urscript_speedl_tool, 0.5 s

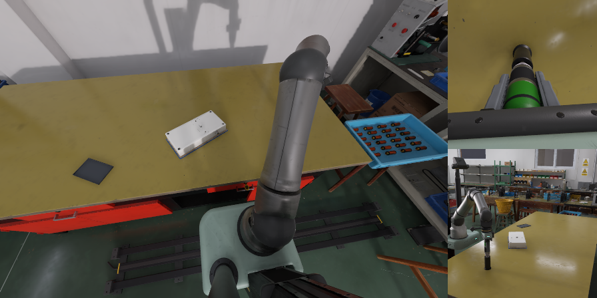R 366 500 635, 0 100 0, -57 0 -82, 37. Base. Camera 643, 0 83 55, 100 0 0

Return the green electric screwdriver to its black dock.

speedl(in_tool([0.000, -0.001, 0.011, 0.00, 0.00, 0.00]), a=5)
rq_move(253)
set_base([0.000, 0.000, 0.000])
